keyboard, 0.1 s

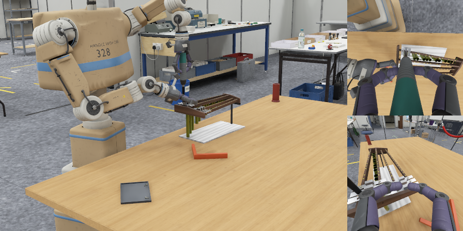R 81 460 1836, 85 42 33, 37 0 -93, 10, tips 0 -14 130, 0 12 130. L 32 353 1931, 1 100 -3, 60 2 80, 24, tips 0 22 130, 0 -18 130. Base. Camera 640, -1 27 96, 100 3 0

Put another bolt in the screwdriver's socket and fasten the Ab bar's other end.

R> x1 L> a1 f1 x15
